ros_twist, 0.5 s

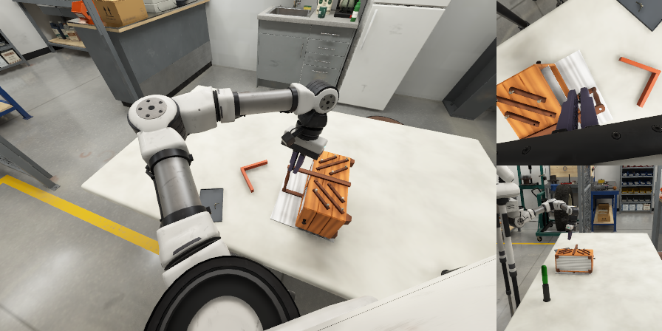R 569 -262 220, -13 16 -98, 79 61 0, 6. Base. Head -16 49. Camera 245 -21 668, 63 -18 -76, -27 -96 0

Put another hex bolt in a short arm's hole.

twist: {linear: {x: -0.059, y: -0.113, z: 0.006}, angular: {x: -0.23, y: -0.12, z: -0.65}}
gripper: {position: 0.003}
cmd_vel: {linear: {x: 0.000, y: 0.000}, angular: {z: 0.000}}
head: {pan: 0.00, tilt: 0.00}
